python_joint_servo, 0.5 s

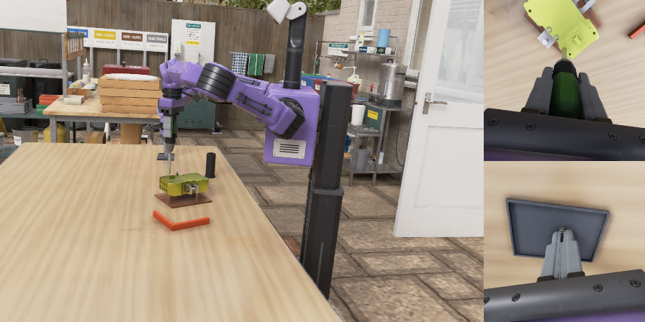R joints 109 3 -29 62 48 -65 137, 586 -431 776, -4 -2 -100, 47 -88 0, 2. L joints 121 41 73 108 -33 -105 81, 455 129 998, 0 0 -100, 26 96 0, 32. Torso joints 678. Base. Camera 132 1656 1320, 4 -97 -25, -100 -6 7
right.servo_j([1.894, 0.058, -0.513, 1.083, 0.845, -1.130, 2.387])
right.gripper.move(0.002)
left.servo_j([2.116, 0.719, 1.278, 1.882, -0.582, -1.839, 1.408])
left.gripper.move(0.032)
torso.move(0.678)
base.move(0.000, 0.000, 0.000)

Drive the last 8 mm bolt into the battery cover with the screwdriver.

right.servo_j([1.891, 0.058, -0.513, 1.077, 0.845, -1.133, 2.390])
right.gripper.move(0.004)
left.servo_j([2.110, 0.719, 1.274, 1.884, -0.595, -1.835, 1.408])
left.gripper.move(0.026)
